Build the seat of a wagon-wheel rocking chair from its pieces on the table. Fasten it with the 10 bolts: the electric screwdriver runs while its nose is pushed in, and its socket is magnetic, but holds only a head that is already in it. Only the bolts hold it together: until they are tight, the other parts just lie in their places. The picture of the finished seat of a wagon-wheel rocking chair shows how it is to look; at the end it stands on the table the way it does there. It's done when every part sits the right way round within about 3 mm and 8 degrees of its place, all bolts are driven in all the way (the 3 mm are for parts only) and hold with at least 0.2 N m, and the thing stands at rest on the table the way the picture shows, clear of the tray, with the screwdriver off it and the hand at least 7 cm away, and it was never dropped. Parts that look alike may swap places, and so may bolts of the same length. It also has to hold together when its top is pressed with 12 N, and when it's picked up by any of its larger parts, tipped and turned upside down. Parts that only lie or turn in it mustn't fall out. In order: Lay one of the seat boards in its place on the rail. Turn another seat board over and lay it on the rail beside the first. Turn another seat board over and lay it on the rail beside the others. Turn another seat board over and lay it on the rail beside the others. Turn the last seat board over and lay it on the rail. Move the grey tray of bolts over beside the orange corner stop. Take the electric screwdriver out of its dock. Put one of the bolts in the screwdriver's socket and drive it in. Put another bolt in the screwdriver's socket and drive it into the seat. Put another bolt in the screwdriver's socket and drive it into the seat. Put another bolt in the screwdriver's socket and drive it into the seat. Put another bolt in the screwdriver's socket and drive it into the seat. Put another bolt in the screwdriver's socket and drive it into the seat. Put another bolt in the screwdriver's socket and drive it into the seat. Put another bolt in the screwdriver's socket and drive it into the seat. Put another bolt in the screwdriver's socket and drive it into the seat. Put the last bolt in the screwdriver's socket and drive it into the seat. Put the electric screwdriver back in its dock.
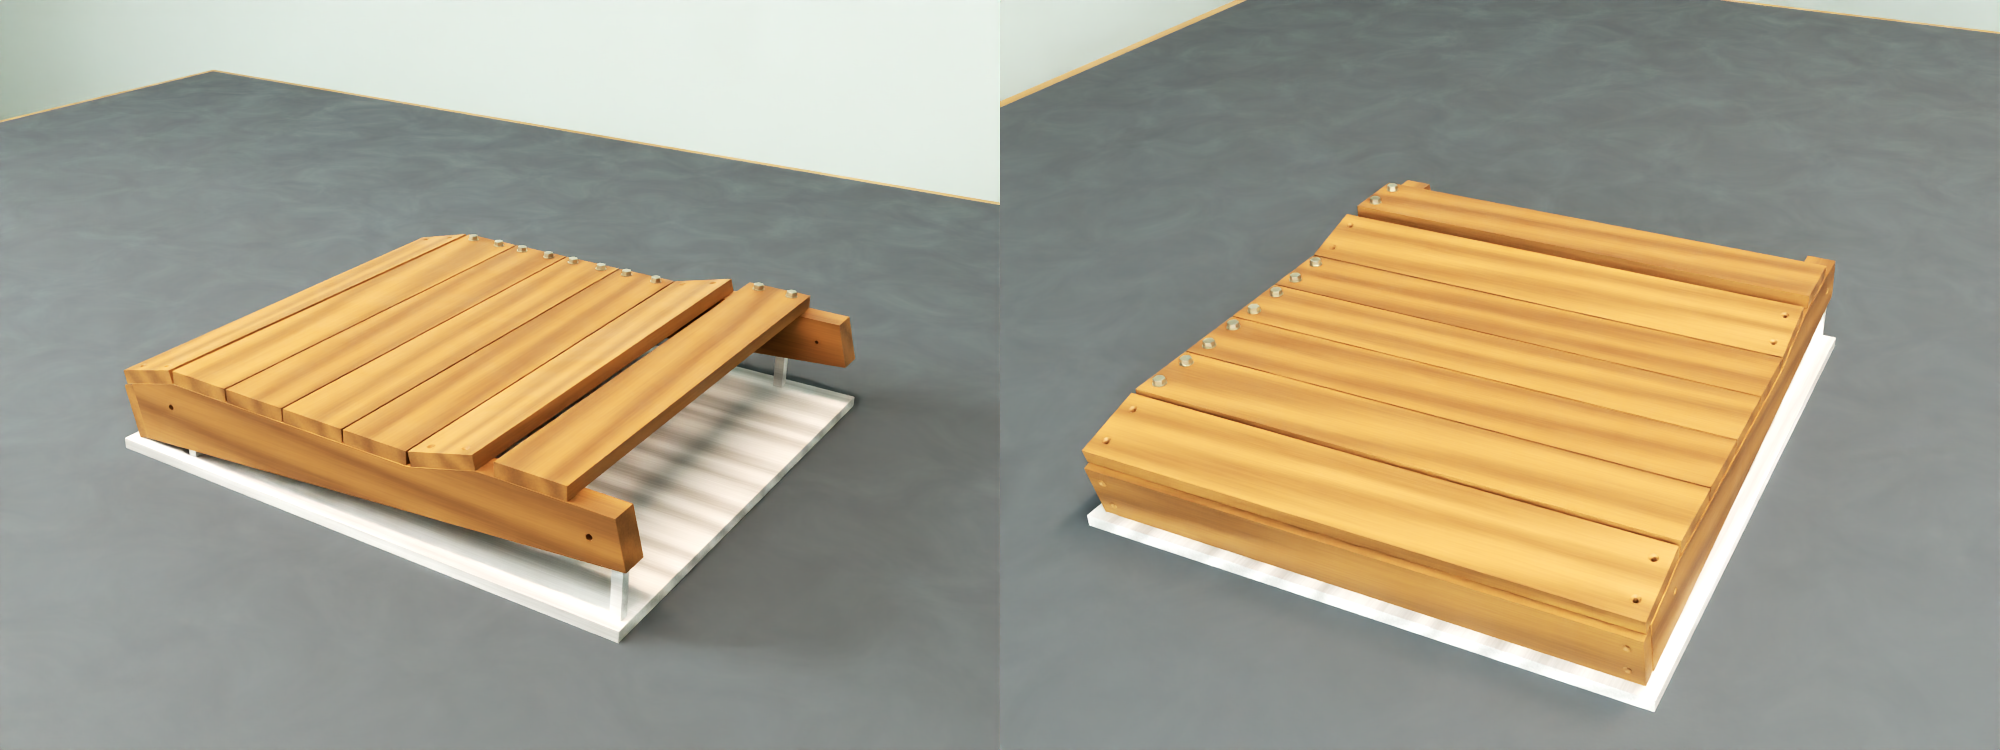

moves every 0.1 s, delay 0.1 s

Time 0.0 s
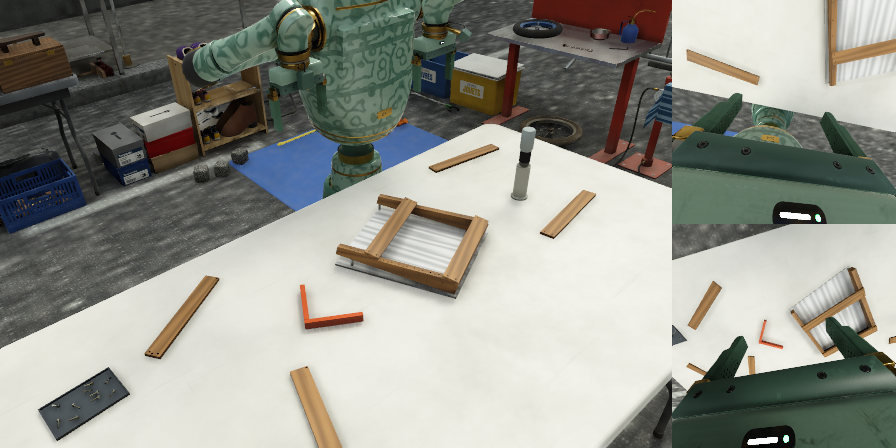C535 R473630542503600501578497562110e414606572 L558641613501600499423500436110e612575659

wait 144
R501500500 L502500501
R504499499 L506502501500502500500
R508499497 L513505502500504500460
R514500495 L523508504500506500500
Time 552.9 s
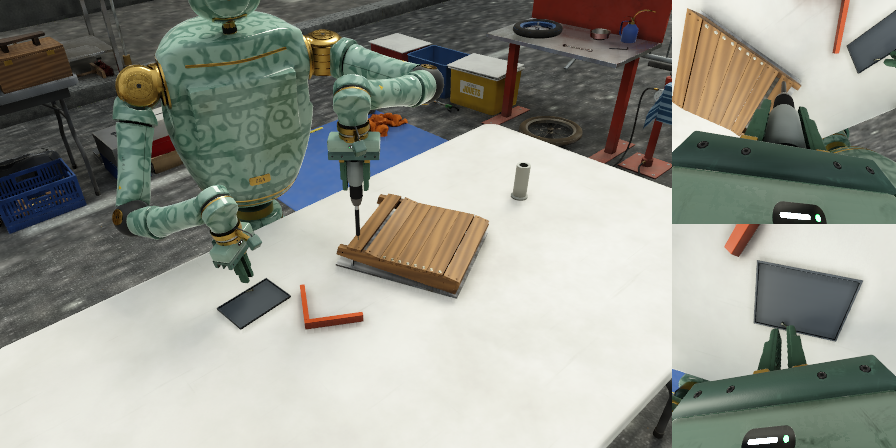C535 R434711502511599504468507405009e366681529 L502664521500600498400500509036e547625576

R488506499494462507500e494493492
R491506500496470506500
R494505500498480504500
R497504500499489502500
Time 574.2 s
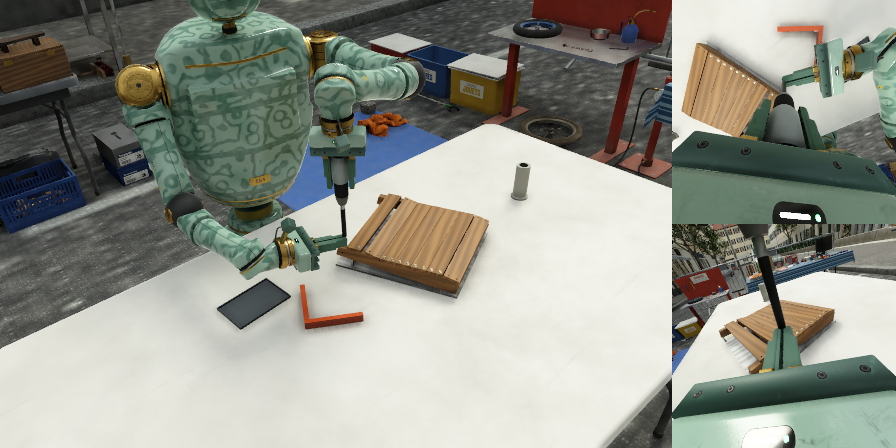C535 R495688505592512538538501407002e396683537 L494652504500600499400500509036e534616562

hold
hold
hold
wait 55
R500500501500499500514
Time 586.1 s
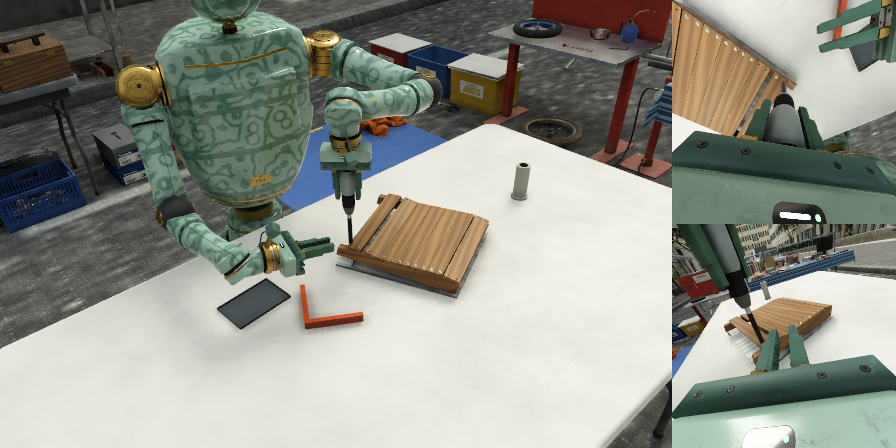C535 R487688502591512538539502408014e390684535 L497672523500600498400500509036e546630576

hold
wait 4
L499500500
L499502500
L499503500
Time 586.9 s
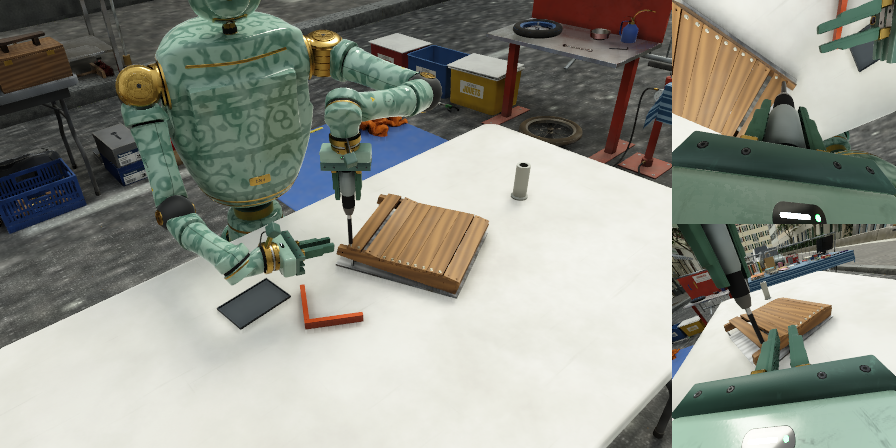C535 R487688502591512538539502408014e390684535 L497672523500600499400500509036e546630576

L500504500
L500505500
L500505500
hold
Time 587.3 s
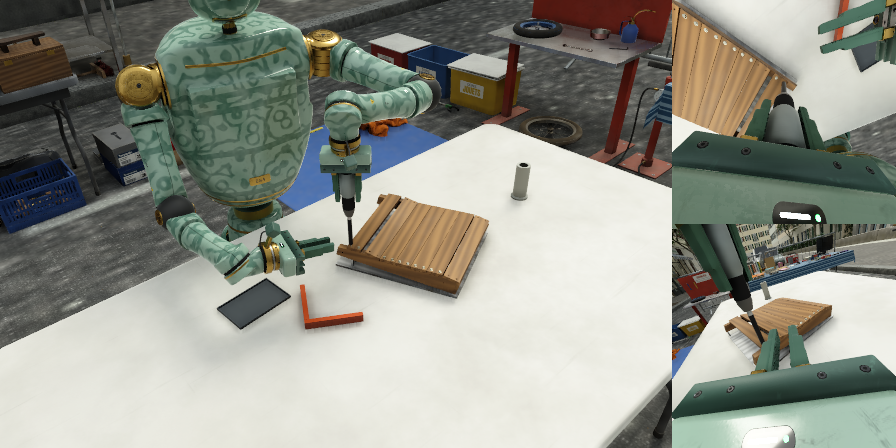C535 R487688502591512538539501408014e390684535 L497673523500600499400500509036e545631576

L500504501
hold
L500504500
hold
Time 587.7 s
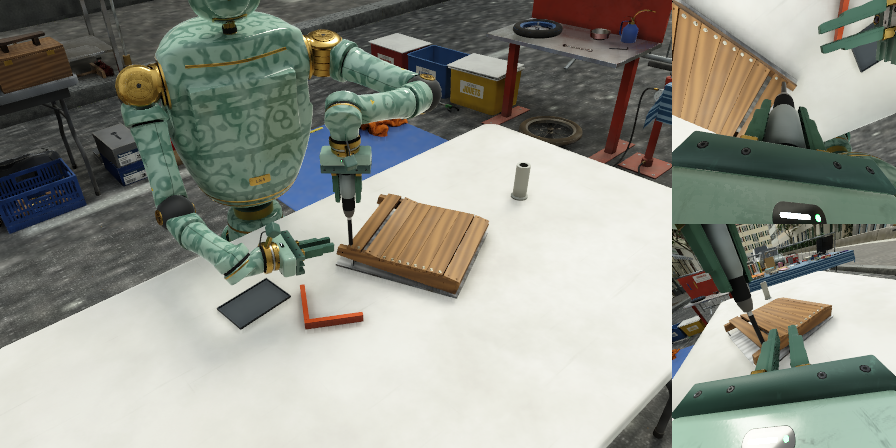C535 R487688502591512538539501408014e390684535 L497673523500600499400500509036e545631576

hold
hold
hold
L500504500
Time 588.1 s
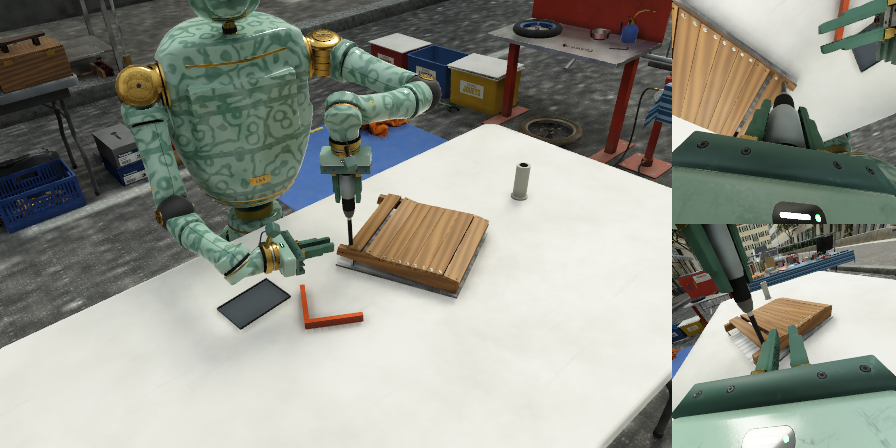C535 R487688502591512538539501408014e390684535 L497674523500600499400500509036e545632576

hold
hold
hold
hold
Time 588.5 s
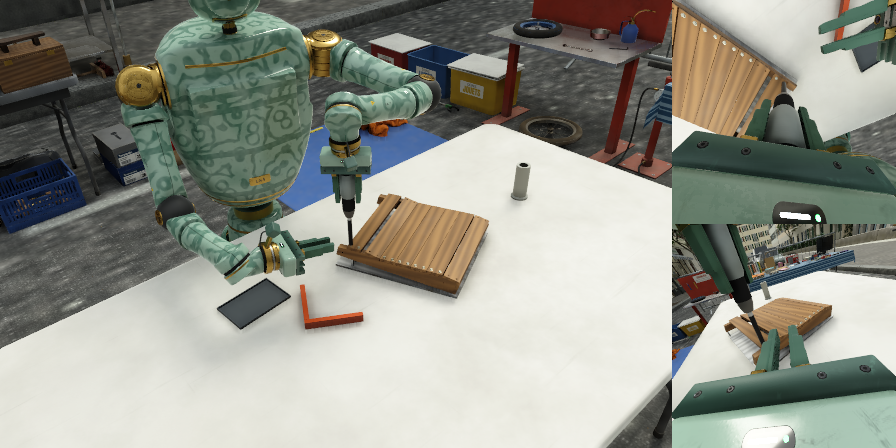C535 R487688502591512538539501408014e390684535 L497674523500600499400500509036e545632576

L500504501
hold
hold
L500504500
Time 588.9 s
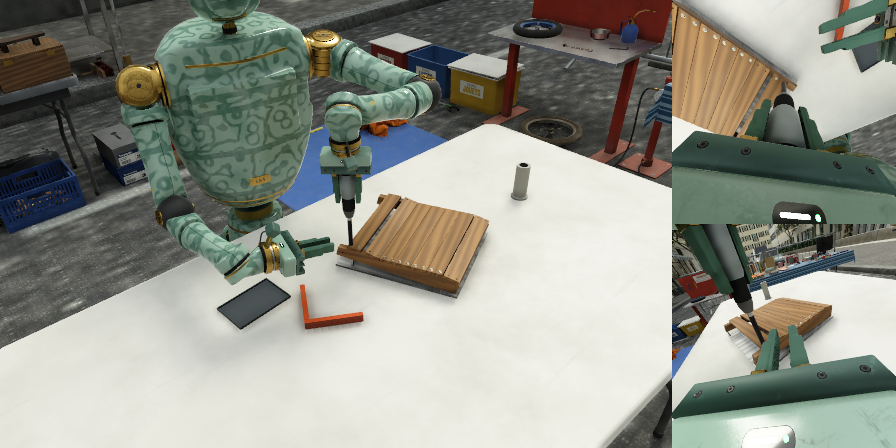C535 R487688502591512538539501408014e390684535 L497674523500600499400500509036e545632576

hold
hold
hold
L500504500
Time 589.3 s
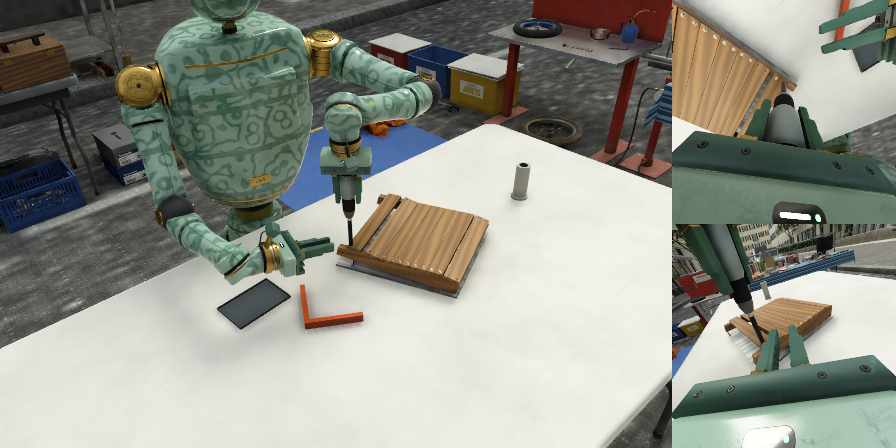C535 R487688502591512538539501408014e390684535 L497674523500600499400500509036e545632576

hold
hold
L500504500
hold
